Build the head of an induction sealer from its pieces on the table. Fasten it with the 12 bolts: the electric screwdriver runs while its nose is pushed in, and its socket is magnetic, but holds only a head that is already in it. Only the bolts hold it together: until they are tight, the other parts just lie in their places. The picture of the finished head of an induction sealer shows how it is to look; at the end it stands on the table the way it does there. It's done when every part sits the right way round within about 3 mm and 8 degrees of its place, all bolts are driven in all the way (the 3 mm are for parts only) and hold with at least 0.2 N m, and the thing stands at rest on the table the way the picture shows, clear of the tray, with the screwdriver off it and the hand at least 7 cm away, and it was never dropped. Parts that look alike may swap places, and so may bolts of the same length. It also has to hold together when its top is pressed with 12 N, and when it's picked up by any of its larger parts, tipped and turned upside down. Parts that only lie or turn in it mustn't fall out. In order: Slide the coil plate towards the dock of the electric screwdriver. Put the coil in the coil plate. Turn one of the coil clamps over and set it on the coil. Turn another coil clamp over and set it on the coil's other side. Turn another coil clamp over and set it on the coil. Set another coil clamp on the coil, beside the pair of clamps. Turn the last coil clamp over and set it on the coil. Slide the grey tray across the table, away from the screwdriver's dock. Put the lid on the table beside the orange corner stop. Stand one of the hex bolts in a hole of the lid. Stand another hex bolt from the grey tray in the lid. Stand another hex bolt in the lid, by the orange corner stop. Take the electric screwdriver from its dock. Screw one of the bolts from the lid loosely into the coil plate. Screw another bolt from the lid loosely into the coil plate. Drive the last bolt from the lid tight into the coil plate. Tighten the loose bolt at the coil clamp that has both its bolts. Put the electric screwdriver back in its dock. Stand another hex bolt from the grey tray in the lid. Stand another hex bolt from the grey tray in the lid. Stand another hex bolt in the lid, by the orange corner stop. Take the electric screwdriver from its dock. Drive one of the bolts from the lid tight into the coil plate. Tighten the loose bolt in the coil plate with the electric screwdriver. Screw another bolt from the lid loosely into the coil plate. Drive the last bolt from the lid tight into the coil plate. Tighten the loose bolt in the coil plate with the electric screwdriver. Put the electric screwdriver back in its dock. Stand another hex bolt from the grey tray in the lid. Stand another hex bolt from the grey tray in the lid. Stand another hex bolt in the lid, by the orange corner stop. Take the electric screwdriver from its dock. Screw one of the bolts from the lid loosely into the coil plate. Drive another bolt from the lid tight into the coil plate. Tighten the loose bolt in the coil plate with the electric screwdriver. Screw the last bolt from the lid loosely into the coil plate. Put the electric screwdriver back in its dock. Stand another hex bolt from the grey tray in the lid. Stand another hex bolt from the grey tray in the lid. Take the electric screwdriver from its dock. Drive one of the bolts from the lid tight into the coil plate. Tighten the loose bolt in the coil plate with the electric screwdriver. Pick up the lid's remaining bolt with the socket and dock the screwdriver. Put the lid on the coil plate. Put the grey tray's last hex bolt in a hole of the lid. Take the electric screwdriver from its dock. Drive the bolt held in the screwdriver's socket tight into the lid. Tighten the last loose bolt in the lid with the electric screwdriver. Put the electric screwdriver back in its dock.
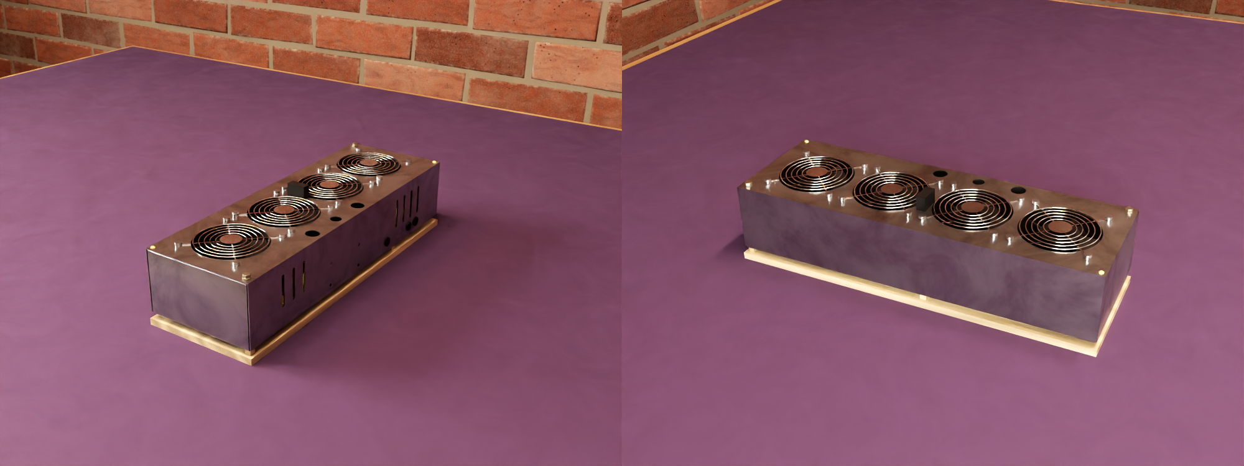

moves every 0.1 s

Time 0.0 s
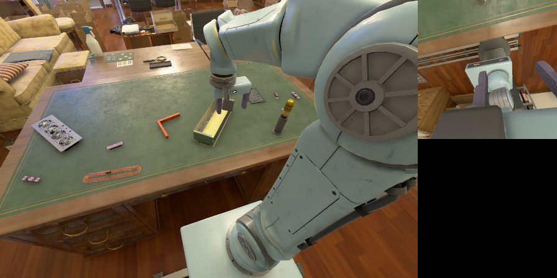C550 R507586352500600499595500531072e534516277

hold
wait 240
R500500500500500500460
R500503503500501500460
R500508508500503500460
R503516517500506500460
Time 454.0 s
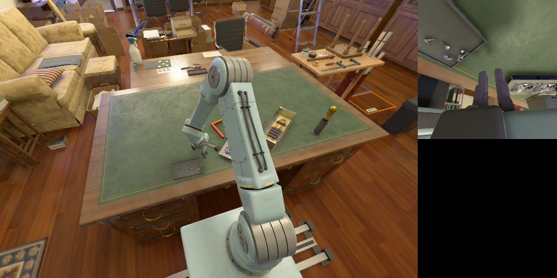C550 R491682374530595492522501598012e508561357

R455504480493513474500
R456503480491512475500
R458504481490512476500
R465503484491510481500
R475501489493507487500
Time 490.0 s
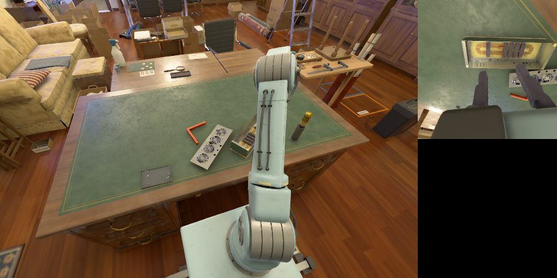C550 R579636426506600496460499409044e542559358

R553499493501499502500
R554499493501499502500
R553498492501498502500
R553498491501498502500
R550498491501498502500
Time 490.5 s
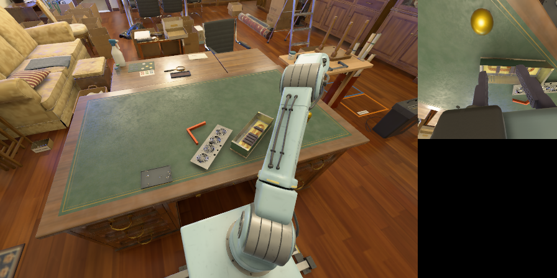C550 R611635422502600499463499407044e562565358

R544500491
R533501494501499501500
R521501497
R510500499500500501500
hold
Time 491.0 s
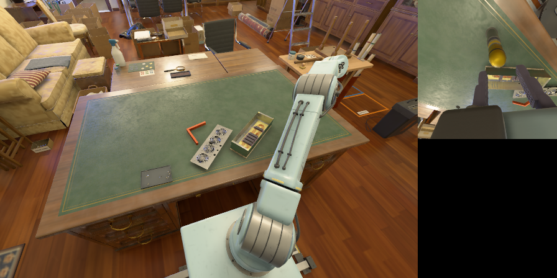C550 R624635420499600499464499407044e574571357

hold
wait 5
R500501500
R501507500
R502516500
R503525500
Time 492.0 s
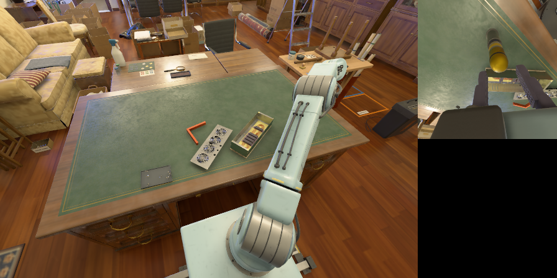C550 R624640420499600499464499407044e574573357

R504531499
R503531498
R500528498
R499520499
R499511500500500500492
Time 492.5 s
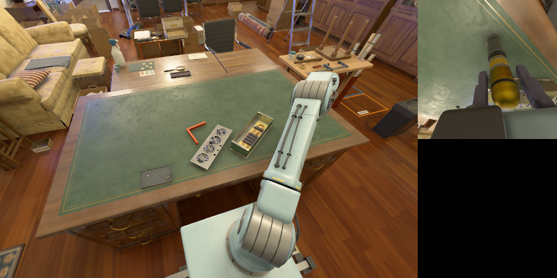C550 R625653419499600499464499407044e575578359

R499507498
R499505497
R499504498
R499503500
hold
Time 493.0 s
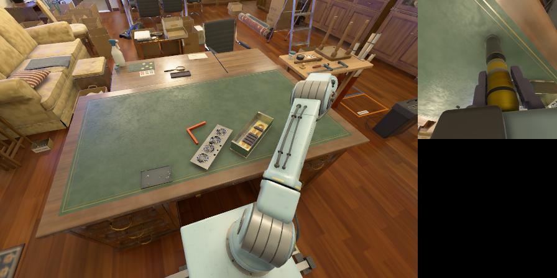C550 R624656418499600499464499407036e575578359

R500502500
R500502500500500500464
hold
hold
hold
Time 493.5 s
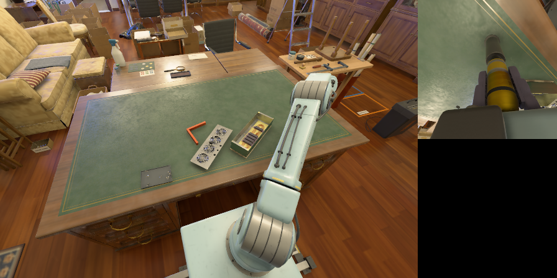C550 R624656418499600499464499407033e575578360

hold
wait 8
R500500500
R501496500
R501486500
R502471500
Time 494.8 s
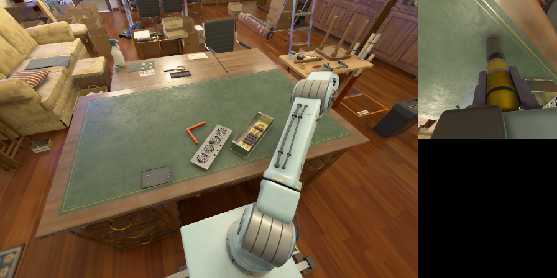C550 R625654418499600499464499407032e575577359

R501459500
R499451500
R498451499
R498457499
R497470501500499500500
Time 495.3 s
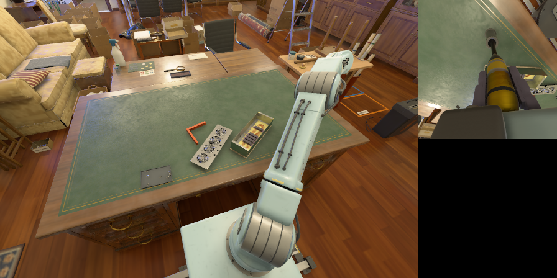C550 R624630418499600499464499407032e574569355

R493484502500498500500
R484495503500497500500
R472501506500495500500e484487499
R461506509500492500500
R455509511500491500500
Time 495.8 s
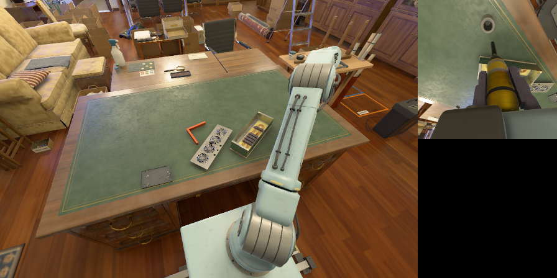C550 R610628421499600500474499403032e567563355

R451509512500490500500
R448507511499490500500
R446507510499490500500
R446508510500490500500
R447508510500489500500
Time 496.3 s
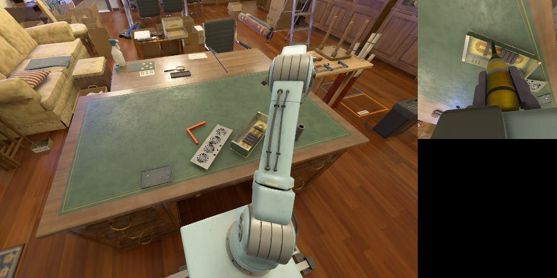C550 R582633427500600499493499400032e551558356

R449507510500490500500
R449506510500490500500
R448505509500490501500
R447504508500490501500
R447503509500490500500
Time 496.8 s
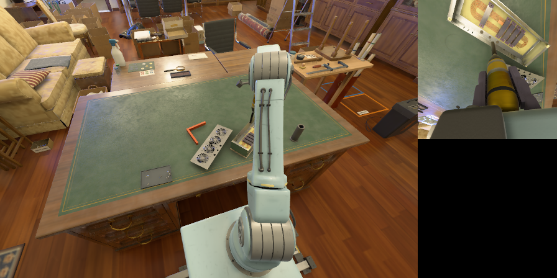C550 R553636432500600499512500401032e537557357

R446503511500489500500
R445502512500489500500
R446502511500490500500
R447504509500490500500
R450508509500490500500
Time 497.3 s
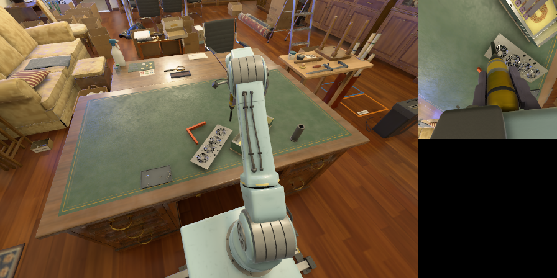C550 R524639437500600499531499405032e523561359

R454512509500491500500
R463514508500493500500
R475512506500495500500
R486507503500497501500
R494503501
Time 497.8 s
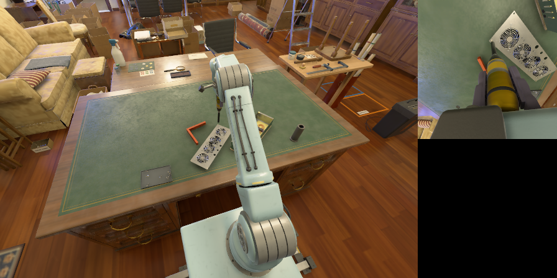C550 R510645440500600499541499409032e515568363

hold
hold
R500499500
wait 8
R500501500
R501506500
R501510501
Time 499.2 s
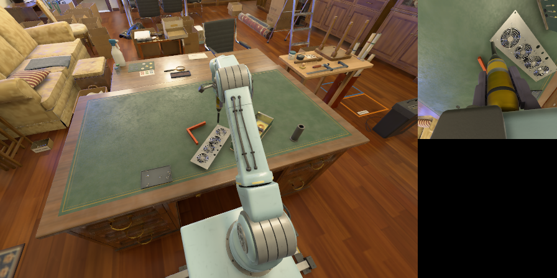C550 R509645441499600499541500409032e515569363

R501511502
R500510502
R500508501
R500504500
hold
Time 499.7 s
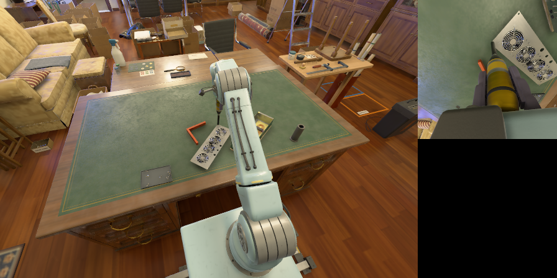C550 R510651441499600499541500409032e515572365

hold
R500501500
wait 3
R499501499500500499500
R496501498
R497501498
R503502500
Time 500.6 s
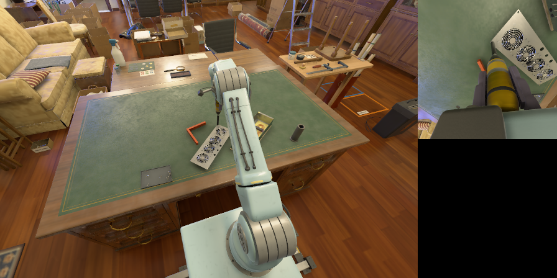C550 R509651441500600499541499409032e514572364

R506502500
R501502498
hold
R502501499
R504501501
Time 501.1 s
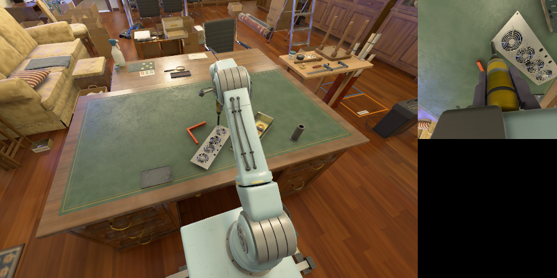C550 R510651440499600500541500409032e515571364

R502501501
R499501501
hold
hold
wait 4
R501502500
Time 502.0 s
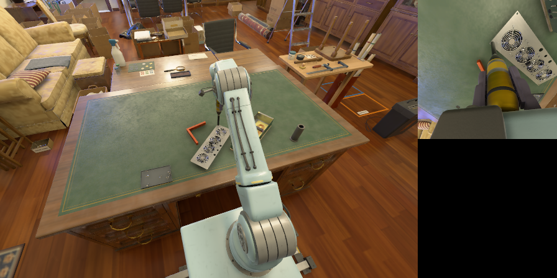C550 R509651441500600499541499409032e515571364

R501504500
R500505501
R500505501
R500505501
hold
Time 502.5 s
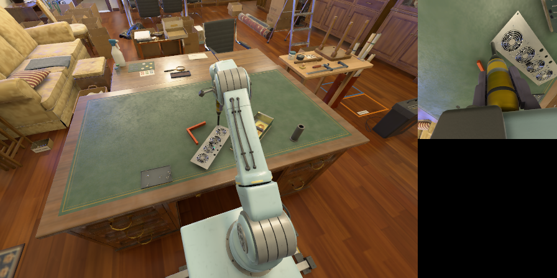C550 R509652441500600499541499409032e515572365

R500502500
R500498500
R500493499
R500490499
R500484499
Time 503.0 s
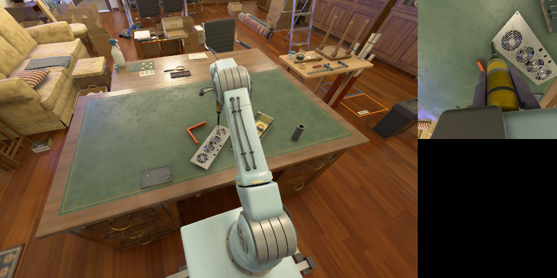C550 R509650440500600499541499409032e515570364

R501483499e505492497
R501488499
hold
hold
hold
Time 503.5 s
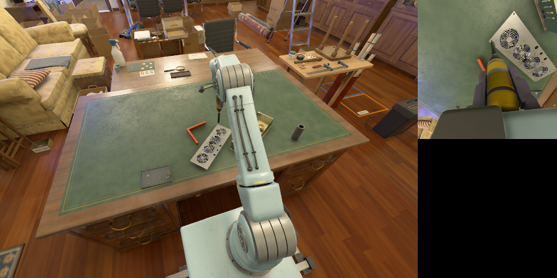C550 R510645440500600499541499409032e516568363

hold
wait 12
R500498499
R501491498500499500500
R504483496
R510475490500497500500
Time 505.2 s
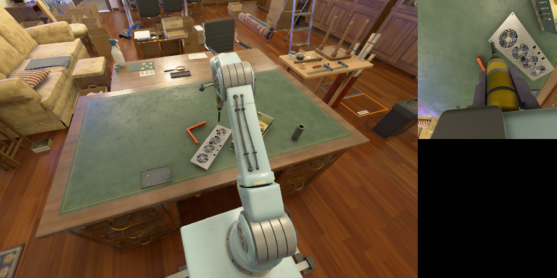C550 R510642439500600500542500409032e517566362

R516472484500494500500
R525478476500491500500
R533488470499488500500
R538494466499487500500
R540495464500487500500
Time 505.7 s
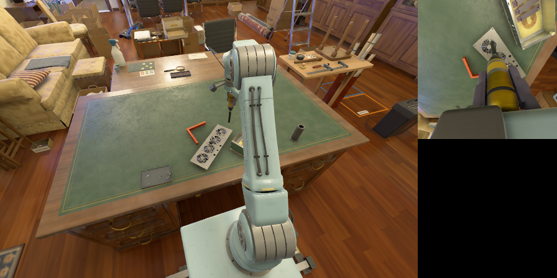C550 R525633426500600500557500418032e525549351

R539496464500487500500
R540499464499487499500
R539501465499487499500
R537502467500487500500
R532501472500489500500
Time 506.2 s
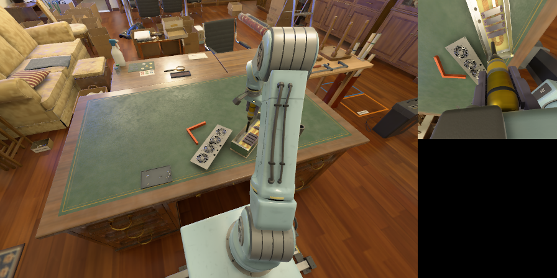C550 R547633407499600500576500435032e538538338

R525501479499492500500
R515505487
R507511494500498500500
R501521499
R500528501
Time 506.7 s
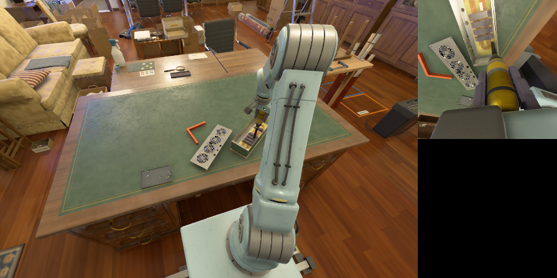C550 R554638401499600500581501442032e542537337

R500525501
R501517500
R501507500
hold
R500499500
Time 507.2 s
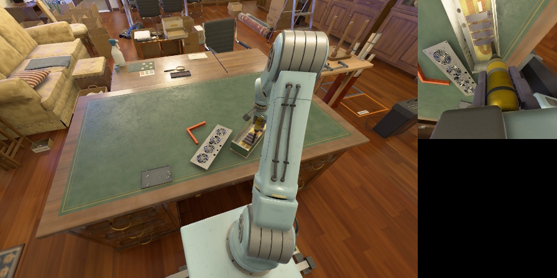C550 R554646401499600500581501442032e543541341

hold
hold
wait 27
R501499500500500499500
R502499500
R502499499
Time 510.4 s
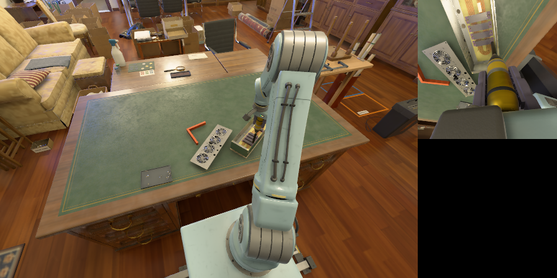C550 R554646401500600500581500442032e543541341

R502499499
hold
hold
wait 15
R500501500
R499504500
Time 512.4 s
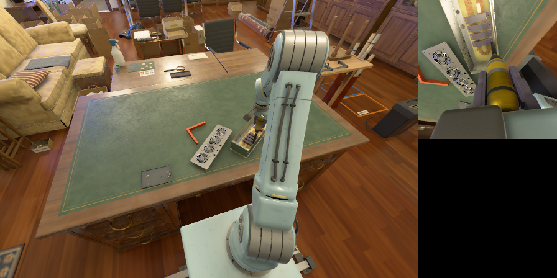C550 R555647401500600500581500442032e543541341

R499506500
R499505501
R500504501
R500503500
R501502500
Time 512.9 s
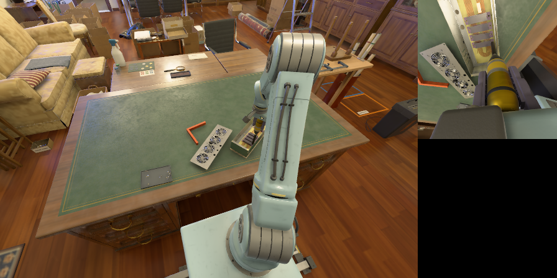C550 R555650401500600500581500442032e543542343

R501501500
R500501500
R500501499
hold
hold
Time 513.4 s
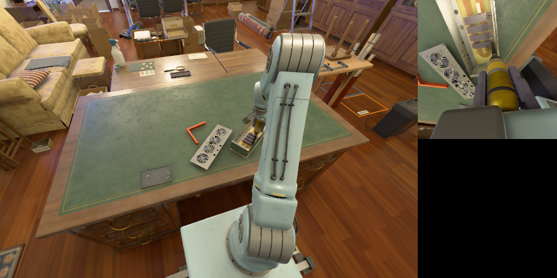C550 R555650401500600500581500442032e543542343

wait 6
R500500500
hold
R500501500
R500502501
R499502501
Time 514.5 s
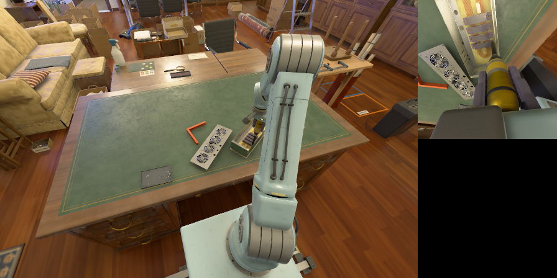C550 R555651401500600499581500442032e544543344

R499502500
R499503500
R499504500
R499504500
R500504500
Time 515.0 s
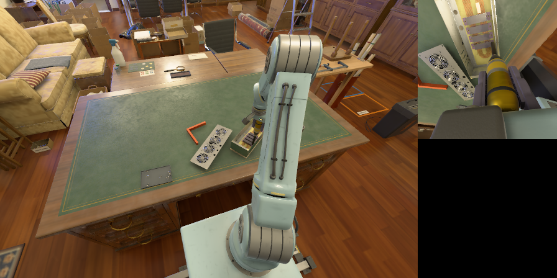C550 R555652401500600499581499441032e543543345

hold
hold
hold
hold
hold
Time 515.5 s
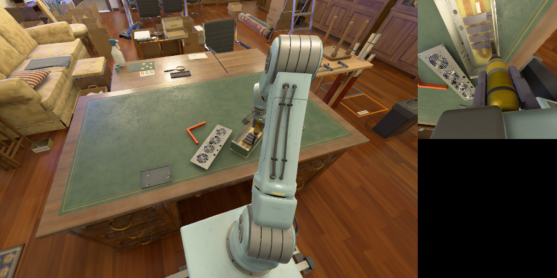C550 R555652401500600499581499441032e543543345

hold
hold
hold
hold
hold
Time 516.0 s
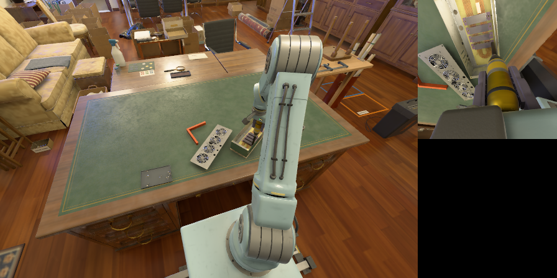C550 R555652401500600499581499442032e543543345

hold
hold
hold
R500500500
R501497499
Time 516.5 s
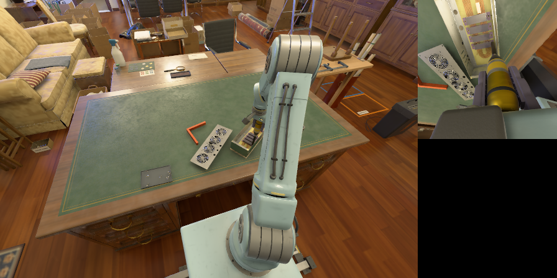C550 R555652401500600499581500442032e543543345

R501495499
R501493500
R500493500
hold
hold
